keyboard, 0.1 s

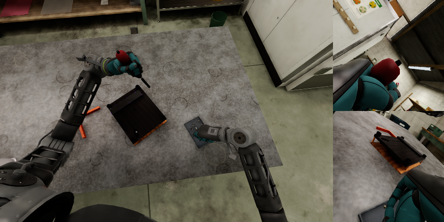R 171 701 124, -8 100 -3, -90 -6 42, 0, tips 18 41 105, 19 54 107, 7 45 63, -10 43 55. L -94 367 265, 56 -19 -81, -75 29 -59, 0, tips 35 -61 104, 20 -36 71, 6 -35 70, -9 -31 64. Base. Camera 738, 0 93 36, 100 0 0

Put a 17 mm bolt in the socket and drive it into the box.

R> a1 r4 w3 k3 e2 j2 L> ring 1 0 1
